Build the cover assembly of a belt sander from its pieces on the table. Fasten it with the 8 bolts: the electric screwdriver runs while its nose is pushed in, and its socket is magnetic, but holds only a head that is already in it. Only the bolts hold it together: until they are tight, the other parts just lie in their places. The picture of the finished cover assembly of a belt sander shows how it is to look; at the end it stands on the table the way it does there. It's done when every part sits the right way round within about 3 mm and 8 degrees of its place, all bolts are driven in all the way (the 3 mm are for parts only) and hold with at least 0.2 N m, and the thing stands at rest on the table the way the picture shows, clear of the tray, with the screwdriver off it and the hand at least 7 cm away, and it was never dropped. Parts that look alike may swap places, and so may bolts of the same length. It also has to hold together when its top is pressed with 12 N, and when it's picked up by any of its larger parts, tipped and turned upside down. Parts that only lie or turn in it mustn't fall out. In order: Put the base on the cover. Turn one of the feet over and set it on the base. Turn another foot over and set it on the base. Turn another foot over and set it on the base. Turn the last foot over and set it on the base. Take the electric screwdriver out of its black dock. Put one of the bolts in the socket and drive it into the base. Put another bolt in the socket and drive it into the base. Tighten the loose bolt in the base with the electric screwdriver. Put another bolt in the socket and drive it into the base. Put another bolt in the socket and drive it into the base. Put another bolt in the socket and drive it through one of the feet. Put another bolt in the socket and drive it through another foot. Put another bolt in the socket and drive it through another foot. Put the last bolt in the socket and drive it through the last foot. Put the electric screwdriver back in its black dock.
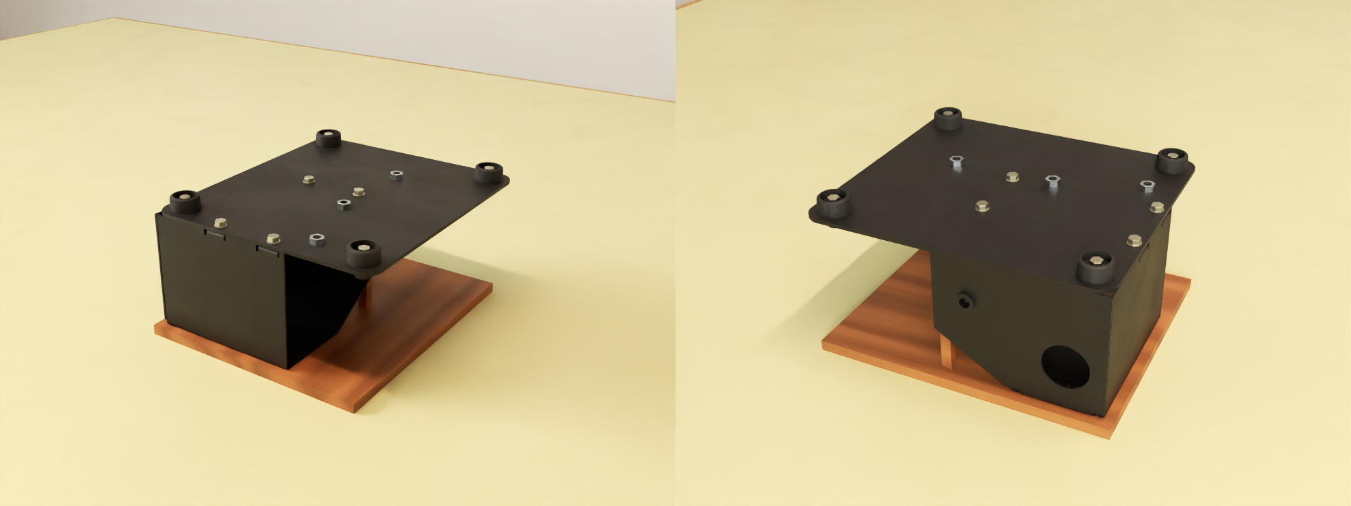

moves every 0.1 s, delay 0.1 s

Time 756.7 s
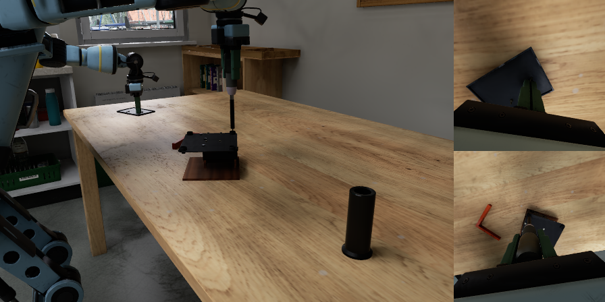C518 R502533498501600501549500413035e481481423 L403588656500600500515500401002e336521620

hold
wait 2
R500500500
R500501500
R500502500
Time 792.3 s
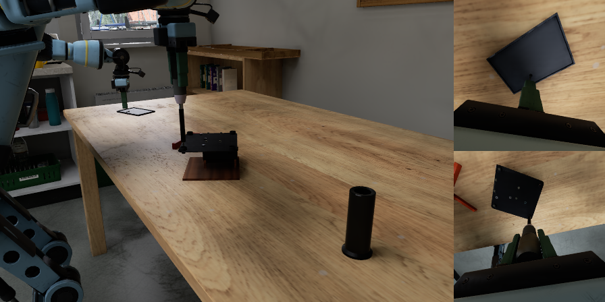C518 R473531464501600501549500413035e468483387 L387583661500600500515500401000e323515621

hold
hold
hold
hold
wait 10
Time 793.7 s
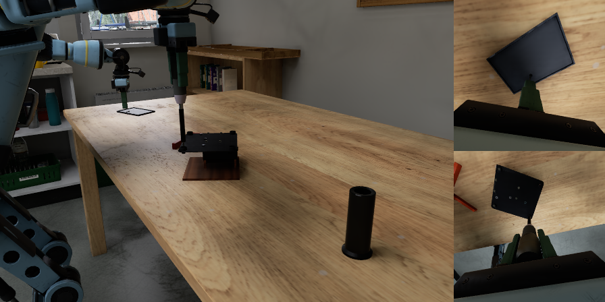C518 R473531464501600501549500413035e468483387 L387583661500600500515500401000e323515621

hold
hold
hold
hold
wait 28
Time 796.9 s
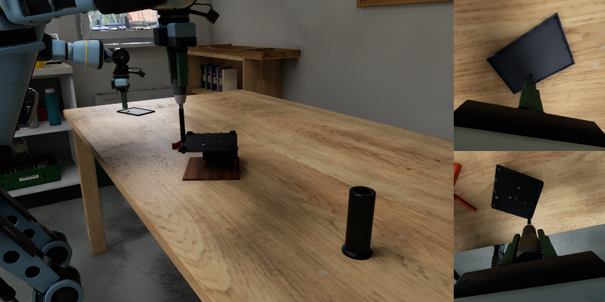C518 R473531464501600501549500413035e468483387 L387583661500600500515500401000e323515621

hold
hold
hold
hold
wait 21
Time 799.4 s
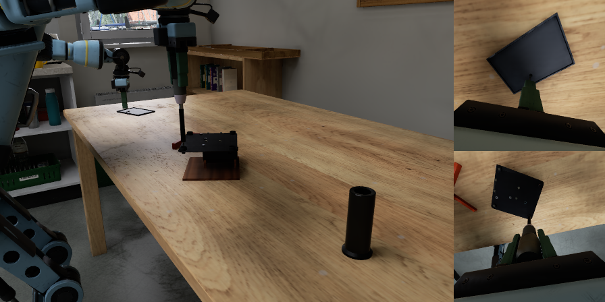C518 R473531464501600501549500413035e468483387 L387583661500600500515500401000e323515621

hold
hold
hold
hold
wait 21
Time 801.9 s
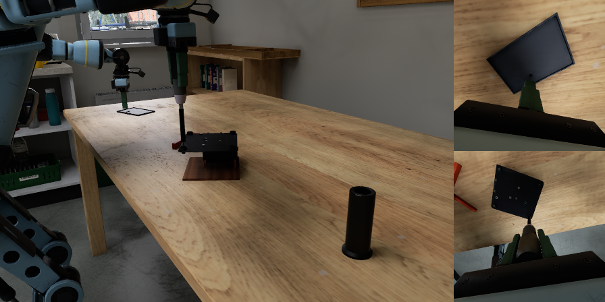C518 R473531464501600501549500413035e468483387 L387583661500600500515500401000e323515621

hold
hold
hold
hold
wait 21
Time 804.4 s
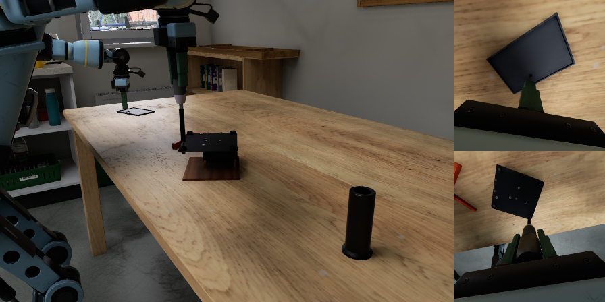C518 R473531464501600501549500413035e468483387 L387583661500600500515500401000e323515621

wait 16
R499500500
hold
R500501500
hold
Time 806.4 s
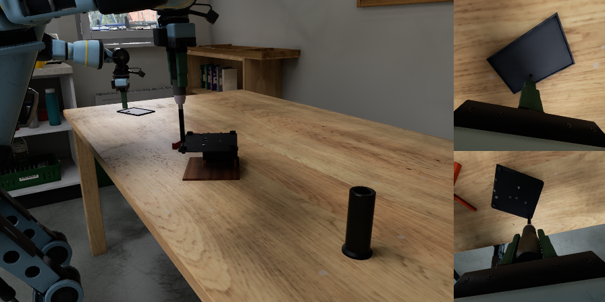C518 R473531464501600501549500413035e468483387 L387583661500600500515500401000e323515621

R500501500e499497499
R500501500
R500501500
R500503500
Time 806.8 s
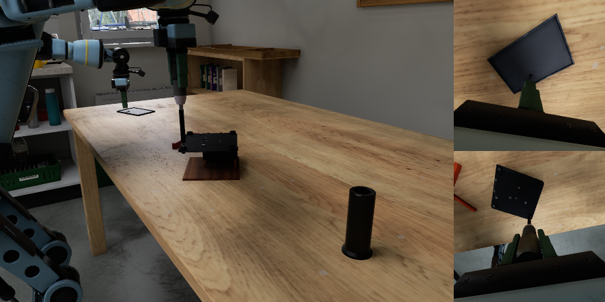C518 R473532464501600501549500413035e467482387 L387583661500600500515500401000e324514621

R500501500
R500501500
R500501500
hold
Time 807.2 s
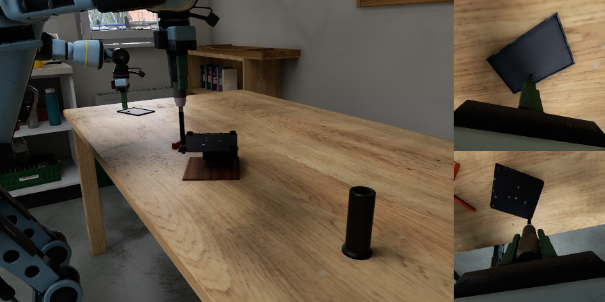C518 R473533464501600501549500413035e467482387 L387583661500600500515500401000e324514621

hold
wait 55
L501501500
L502502501
L503503501
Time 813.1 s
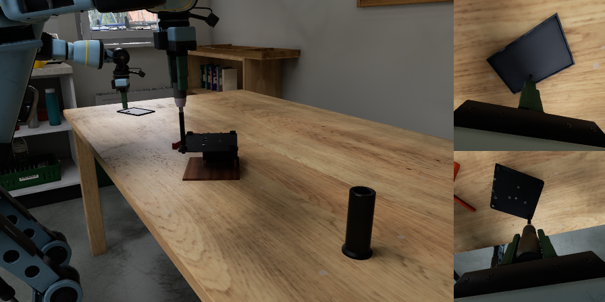C518 R473533464501600501549500413035e467482387 L388584661500600500515500401000e324515621

L504504501
L504505501
L503506501
L501505500
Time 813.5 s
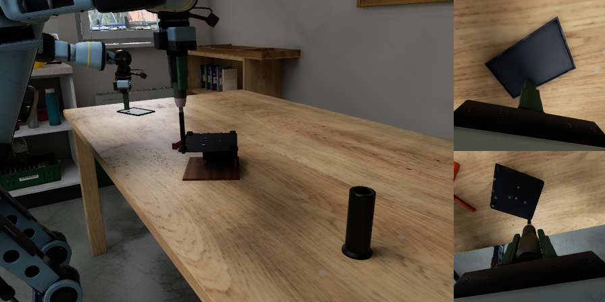C518 R473533464501600501549500413035e467482387 L389586661500600500515500401000e326516620

L500503500
L500502500
L502502500
L505502500
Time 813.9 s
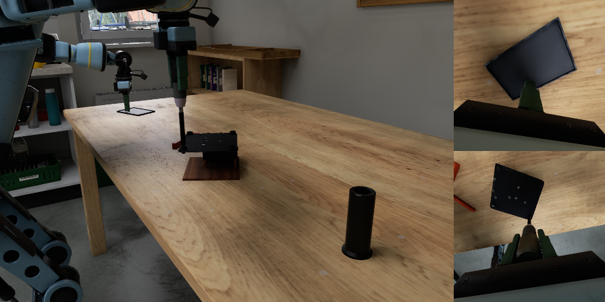C518 R473533464501600501549500413035e467482387 L390586661500600500515500401000e327516620

L506502501
L507502501
L508502501
L508502501
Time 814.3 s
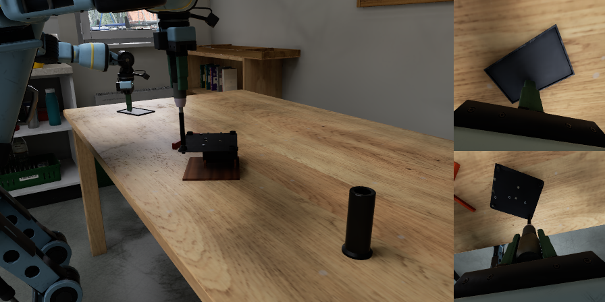C518 R473533464501600501549500413035e467483387 L393586662500600500515500401000e330517620

L507502501
L505502501
L504502501
L502500500
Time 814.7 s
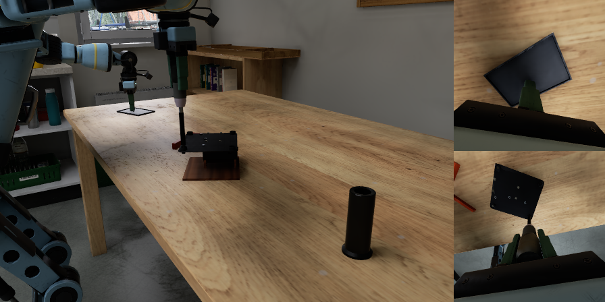C518 R473533464501600501549500413035e467482387 L395586662500600500515500401000e333518620

L500499500
L495496500
L491493499500500500514
L487493498500500500510
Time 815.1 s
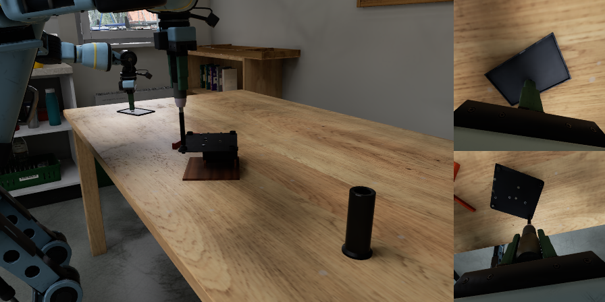C518 R473533464501600501549500413035e467483387 L393585662500600500515500401002e330517620

L485494498
L487496498
L491498498
L495499499
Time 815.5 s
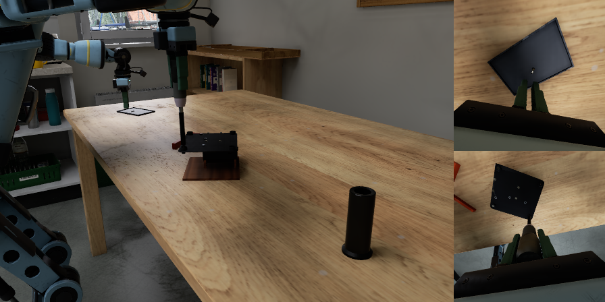C518 R473533464501600501549500413035e467482387 L388583661500600500515500401010e324514621

hold
hold
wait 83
L500499500
L500496500
